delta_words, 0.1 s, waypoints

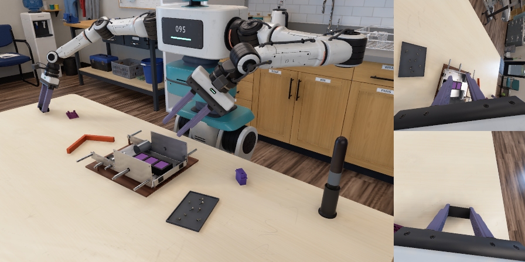R -786 559 1514, -32 91 -27, -65 0 76, 59. L -66 351 797, -70 71 8, -71 -70 8, 41. Base. Camera 577, 0 42 91, 100 1 0

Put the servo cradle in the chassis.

R right 2 up 12 near 1 tipaway 0 close 12 L left 14 away 14 tipaway 0 open 5 B500500500
